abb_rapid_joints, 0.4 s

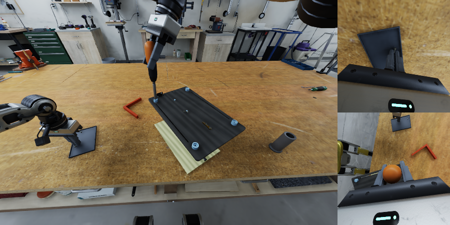R joints 125 1 -125 49 -13 85 103, 493 46 328, -20 45 -87, 91 41 0, 34. L joints 68 72 -81 96 -98 79 -157, 419 398 17, 0 0 -100, 3 100 0, 2. Torso joints 329. Base. Head -2 42. Camera 123 -3 449, 74 -3 -67, -3 -100 0
T_ROB_R: MoveAbsJ [125.5,1.0,-125.1,49.1,-13.5,85.0,102.6], vmax, fine, tool0;
T_ROB_R: g_MoveTo 34.0;
T_ROB_L: MoveAbsJ [67.7,71.9,-80.8,96.5,-98.1,78.7,-157.2], vmax, fine, tool0;
T_ROB_L: g_MoveTo 1.7;
Set_torso [328.9];
Set_base [0.0,0.0,0.0];
Set_head [-2.0,42.1];

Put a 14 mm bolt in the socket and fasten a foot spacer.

T_ROB_R: MoveAbsJ [125.7,1.2,-125.1,49.7,-13.5,84.8,102.7], vmax, fine, tool0;
T_ROB_R: g_MoveTo 24.6;
T_ROB_L: MoveAbsJ [67.5,71.8,-80.9,96.3,-98.2,78.5,-157.3], vmax, fine, tool0;
T_ROB_L: g_MoveTo 0.3;
